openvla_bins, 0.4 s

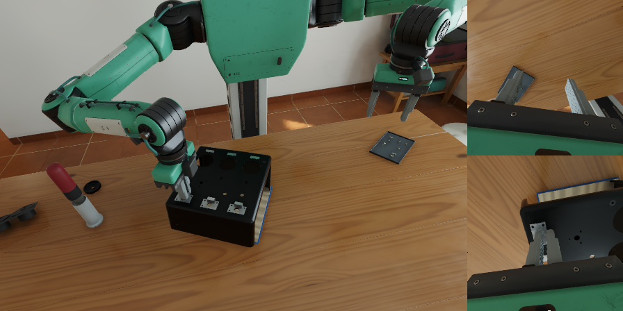R -119 88 622, 8 73 68, 29 -67 69, 7. L 393 -108 654, 7 74 67, -93 -19 31, 68. Camera 624, -8 -74 -67

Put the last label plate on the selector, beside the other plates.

129 131 130 128 128 128 0 128 128 128 128 128 128 158
